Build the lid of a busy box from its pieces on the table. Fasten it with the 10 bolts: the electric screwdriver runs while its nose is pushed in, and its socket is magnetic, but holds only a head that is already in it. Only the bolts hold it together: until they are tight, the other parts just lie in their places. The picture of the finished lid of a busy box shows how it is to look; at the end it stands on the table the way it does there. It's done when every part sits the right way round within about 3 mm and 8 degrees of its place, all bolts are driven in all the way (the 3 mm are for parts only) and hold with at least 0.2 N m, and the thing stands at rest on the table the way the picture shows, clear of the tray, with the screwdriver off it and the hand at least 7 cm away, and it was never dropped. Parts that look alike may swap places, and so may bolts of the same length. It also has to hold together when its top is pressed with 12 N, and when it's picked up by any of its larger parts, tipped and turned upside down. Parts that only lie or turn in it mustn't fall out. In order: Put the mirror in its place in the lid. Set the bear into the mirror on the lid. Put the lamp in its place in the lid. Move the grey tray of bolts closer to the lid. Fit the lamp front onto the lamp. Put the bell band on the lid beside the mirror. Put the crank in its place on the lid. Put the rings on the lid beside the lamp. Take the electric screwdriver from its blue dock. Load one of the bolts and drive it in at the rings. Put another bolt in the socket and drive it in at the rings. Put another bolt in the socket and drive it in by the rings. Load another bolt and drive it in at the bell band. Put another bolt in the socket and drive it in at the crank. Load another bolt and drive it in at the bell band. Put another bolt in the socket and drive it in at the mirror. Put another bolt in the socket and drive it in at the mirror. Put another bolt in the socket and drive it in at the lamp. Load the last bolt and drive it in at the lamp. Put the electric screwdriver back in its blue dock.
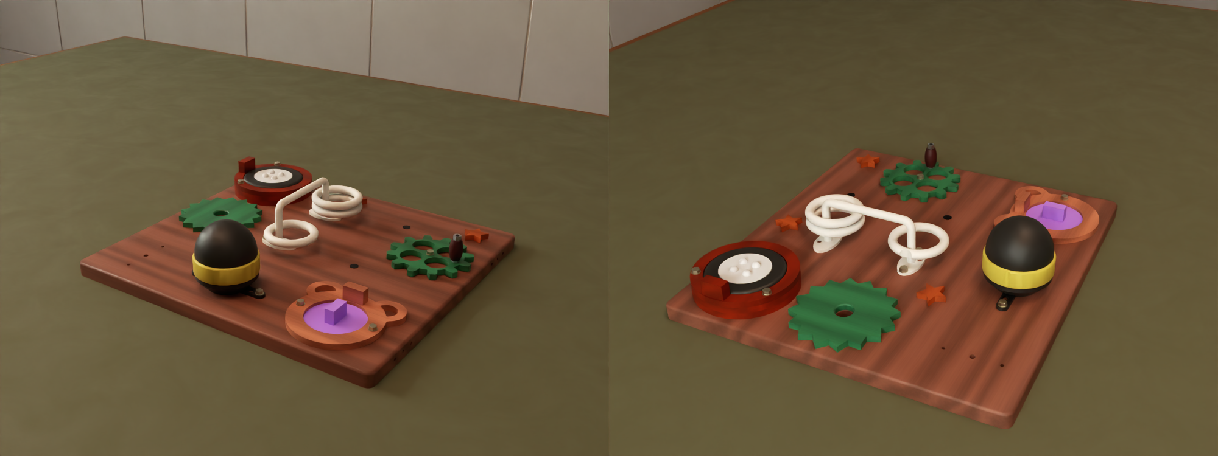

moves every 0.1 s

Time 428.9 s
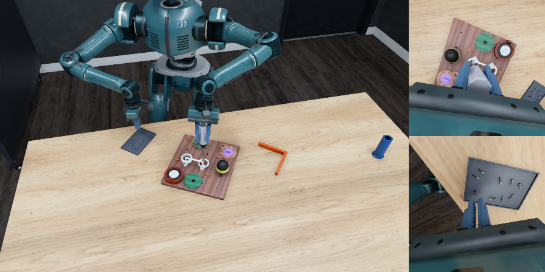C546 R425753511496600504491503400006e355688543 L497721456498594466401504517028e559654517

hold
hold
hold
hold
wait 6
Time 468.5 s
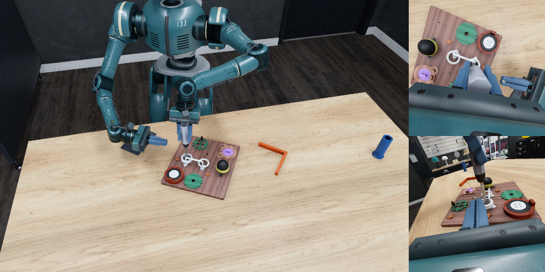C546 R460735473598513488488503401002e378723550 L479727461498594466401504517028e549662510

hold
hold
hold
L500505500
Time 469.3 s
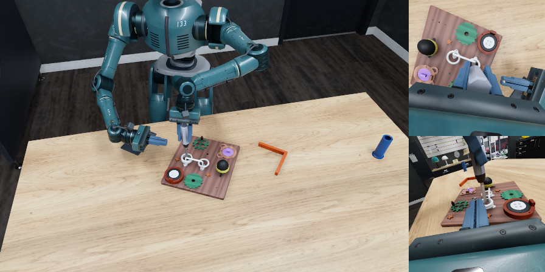C546 R460735473598513488488503401002e378723550 L479727461498594466401504516028e548662510

hold
L500505500
hold
L500505500
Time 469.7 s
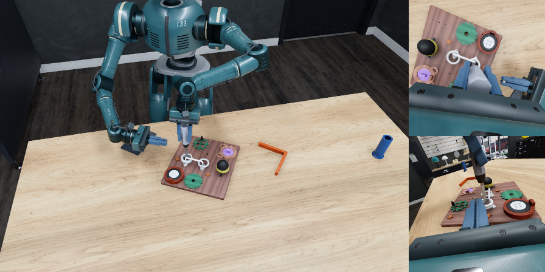C546 R460735473598513488488503401002e378723550 L479727461498594466401504517028e548662510

hold
hold
hold
hold
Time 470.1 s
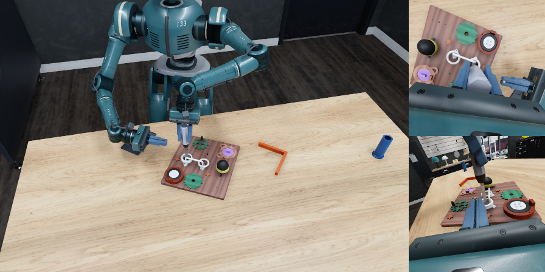C546 R460735473598513488488503401002e378723550 L479727461498594466401504517028e548662510

hold
hold
L500505500
L500504500
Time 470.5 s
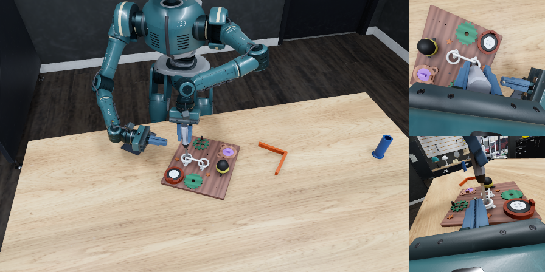C546 R460735473598513488488503401002e378723550 L479727461498594466401504516028e548662510

hold
hold
hold
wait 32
L500488500
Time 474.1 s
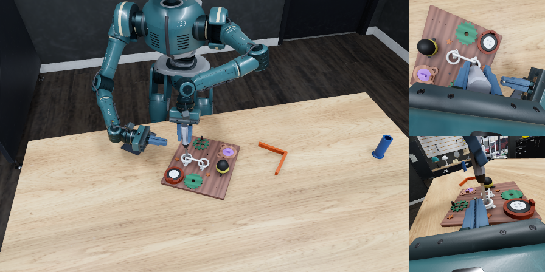C546 R460735473598513488488503401002e378723550 L479727461498594466401504517028e549662510

L499465501
L493453503
L484455506
L475463509
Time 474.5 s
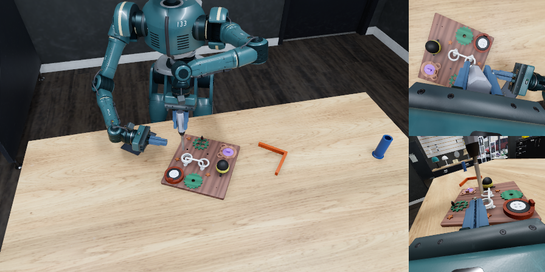C546 R460735473598513488488503401002e378723550 L475709463498594466401504516028e547655511

L469466512
R500500500 L468470512
L470477510e474484498
L477488507
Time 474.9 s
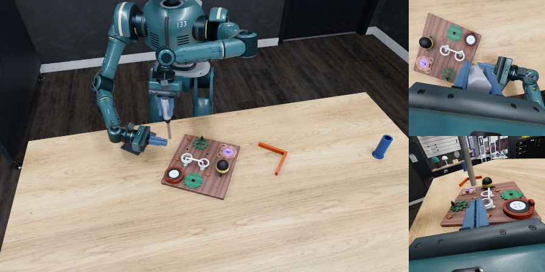C546 R460736473598513488488503401002e378723550 L461698468498594466401504516028e536648509

L485498505
L492505503
L496511501
L498512500
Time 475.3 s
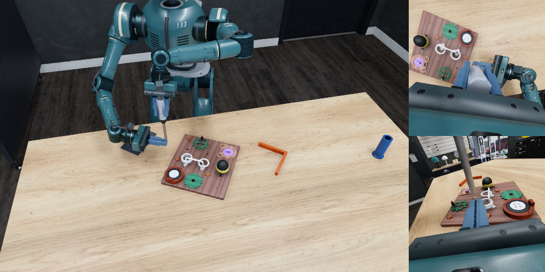C546 R460735473598513488488503401002e378723550 L458701469498594466401504516028e532648508

L500509500
L500506500
L501506500
L500506500
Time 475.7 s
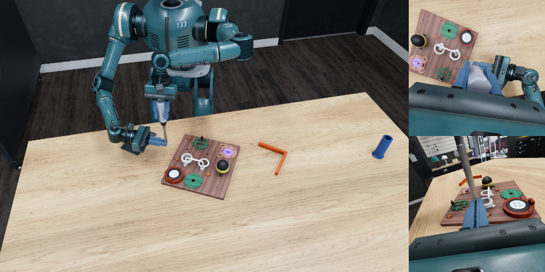C546 R460736473598513488488503401002e378723550 L458704469498594466401504517028e532650508

L500506501
L500506501
hold
R501496500500500499500
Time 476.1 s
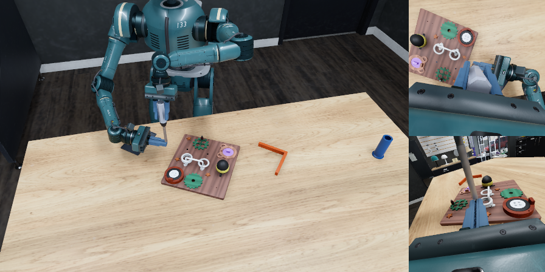C546 R460736473598514488488503401002e378723550 L458705469498594466401504516028e532650508

hold
L500503500
L500500500
L500499500
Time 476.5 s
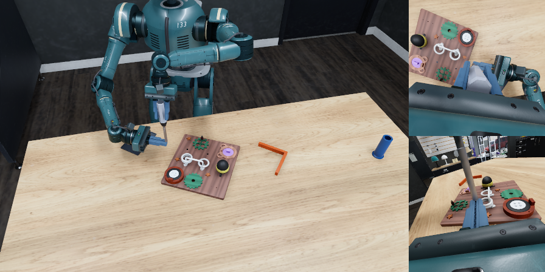C546 R461736473598513488487503401001e378723550 L458704469498594466401504516028e532650508

hold
R500499500
hold
hold
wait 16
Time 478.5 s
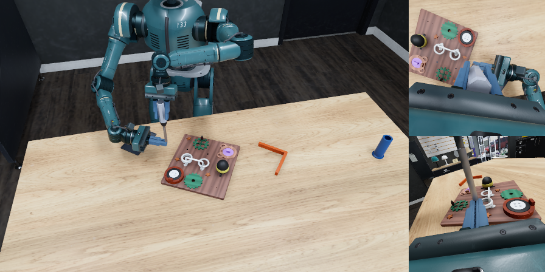C546 R460736473598513488488503401001e378723550 L458704469498594466401504516028e532650508

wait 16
R500499500500500500515
R500499500500500500507
hold
hold
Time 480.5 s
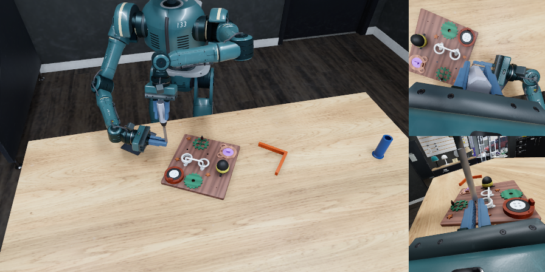C546 R460736473598514488488503401006e378723550 L458704469498594466401504517028e532650508

hold
R497499501 L500499500
R493498501 L499497500
R486498502500500500500 L500494499
R480500504501500502500 L503491498
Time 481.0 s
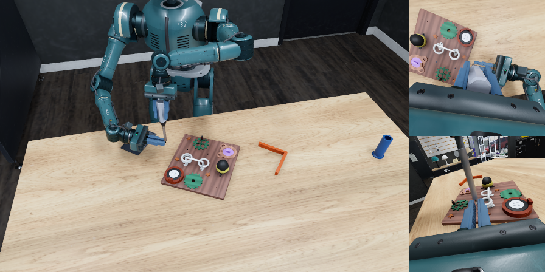C546 R458735474598513488488503401006e376723551 L458703469497594466401503517028e532650508

R477503506502500507500 L508491495
R478505508503500512500 L515494492
R480508509505500519500 L526499486
R482511510507501525500 L534504481
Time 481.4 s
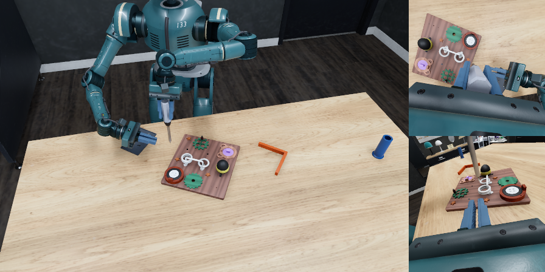C546 R449737477594532489487506401006e365717553 L465701465498594466401504517028e537650509

R482512510507501528500 L539509478
R482513512507501529500 L541512476
R481512512507502530500 L541512476
R480511511507502530500 L540512477
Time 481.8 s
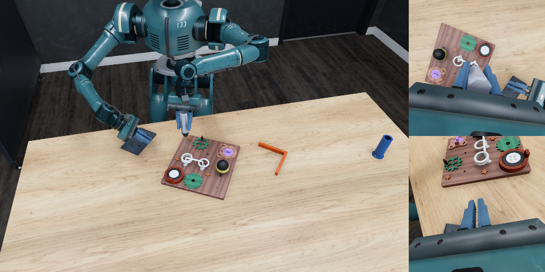C546 R442744481572569492481509402006e356703549 L482706455498594466401503517028e549654512

R479510511507502530500 L534514482
R479510512507502530500 L526516486e512506505
R479509512506503530500e508474483 L516519491
R479508512506503530500 L508519495
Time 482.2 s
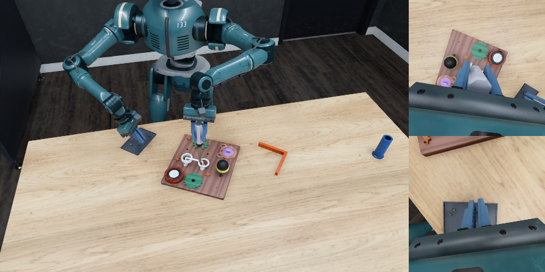C546 R433750486534594498473508404006e357692542 L494714448498594466401504517028e554658514

R481506511505503526500 L503519498
R484505509504502522500 L501517500
R489503506503501516500 L500511501
R493501503502501510500 L500505501
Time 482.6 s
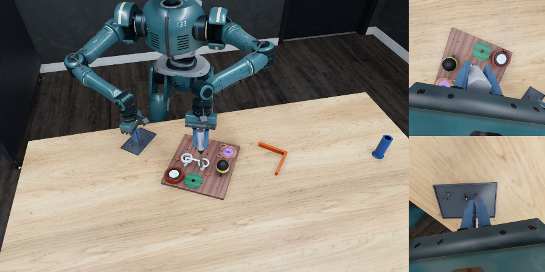C546 R426753490502600504468504405006e363686537 L495721448498594466401504517028e555661514

L500501500
R499500501500500501500
hold
hold
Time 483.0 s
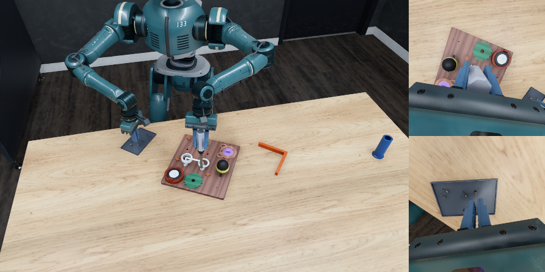C546 R425753490498600504467503405006e364686536 L495721448498594466401504517028e555661514

hold
hold
hold
hold
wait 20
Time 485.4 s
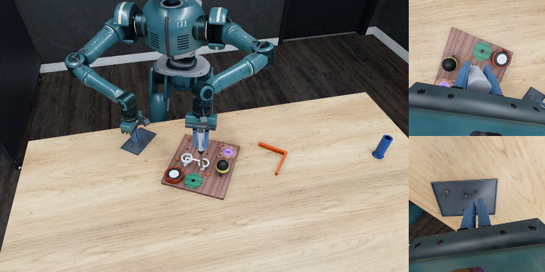C546 R425753490498600504468503405006e364686536 L495721448498594466401504517028e555661514

hold
hold
hold
hold
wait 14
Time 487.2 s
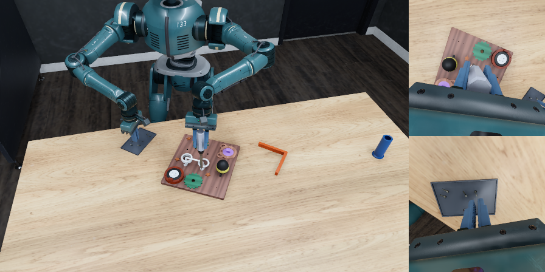C546 R425753490498600504468503405006e364686536 L495721448498594466401504517028e555661514

hold
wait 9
R500501500
R500503500 L500499501
R501507500 L500499502
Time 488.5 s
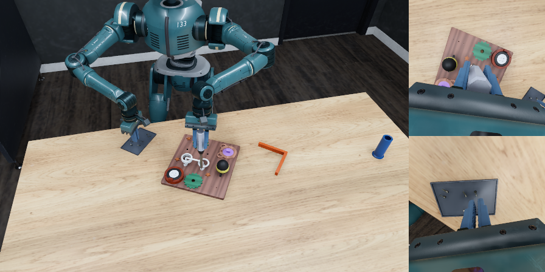C546 R425754490498600504467503406006e364686536 L495721448498594466401504517028e555661514

R500511500 L500500502
R500513501500501500500 L500501502
R500515501 L500502502
R500514500 L500504502
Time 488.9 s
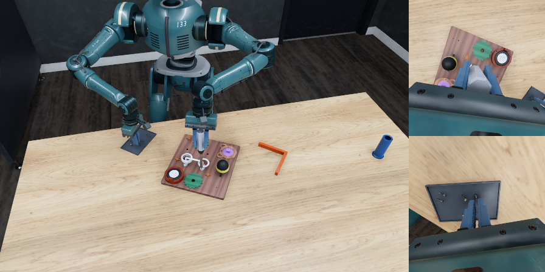C546 R426760490498600505467504406006e364689536 L495722449498594466401504517028e555661514

R500511500 L500506501
R499507500 L500506501
R499504500 L500505501
R499502500500500500497 L500507501
